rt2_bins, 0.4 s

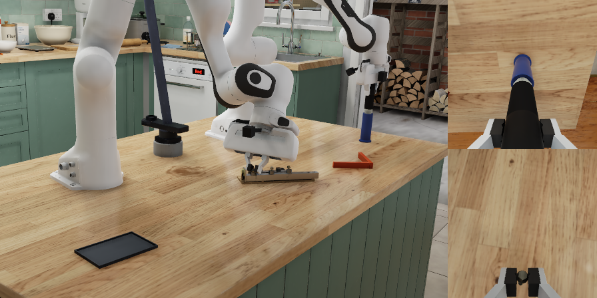R 494 -205 864, 9 -53 -84, -99 -17 0, 11. L 432 667 958, 0 0 -100, 5 100 0, 33. Camera 1260 -1361 1295, -58 77 -27, 79 61 3

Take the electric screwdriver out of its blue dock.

0 116 200 130 96 123 143 255 128 128 128 128 128 128 254
